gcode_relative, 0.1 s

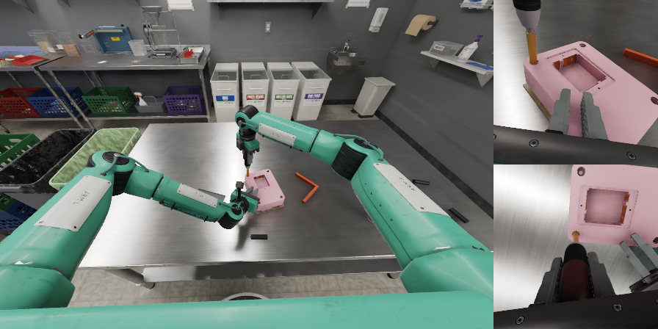R 687 -24 183, -1 -1 -100, -86 -50 1, 30. L 585 -50 83, 79 -45 -40, -50 -87 0, 14. Base. Camera 136 -3 711, 70 -2 -72, -3 -100 0

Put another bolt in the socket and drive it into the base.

T1 G91 G1 X0.1 Y0.2 Z-1.4 A0.0 B0.0 C0.0 S9.6
